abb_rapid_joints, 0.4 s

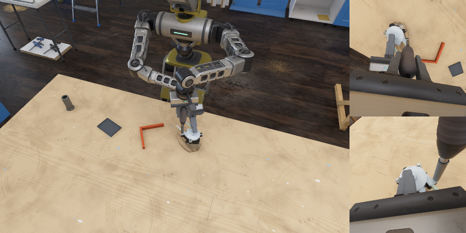R joints 69 -6 -93 78 14 -59 75, 514 204 114, 74 43 -52, 50 -86 0, 0. L joints 100 27 -91 71 -82 96 -111, 537 150 238, -1 -1 -100, 42 -91 1, 32. Torso joints 369. Base. Camera 1172 332 1002, -61 -21 -76, -32 95 -1
T_ROB_R: MoveAbsJ [68.9,-6.4,-93.4,78.1,13.8,-58.6,75.3], vmax, fine, tool0;
T_ROB_R: g_MoveTo 0.0;
T_ROB_L: MoveAbsJ [100.4,26.8,-91.3,71.0,-81.7,96.1,-110.9], vmax, fine, tool0;
T_ROB_L: g_MoveTo 32.0;
Set_torso [369.3];
Set_base [0.0,0.0,0.0];

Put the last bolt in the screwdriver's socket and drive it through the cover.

T_ROB_R: MoveAbsJ [68.5,-6.6,-93.8,77.0,14.7,-58.3,74.9], vmax, fine, tool0;
T_ROB_L: MoveAbsJ [100.5,26.7,-92.9,70.3,-80.2,94.6,-111.7], vmax, fine, tool0;
T_ROB_L: g_MoveTo 22.0;
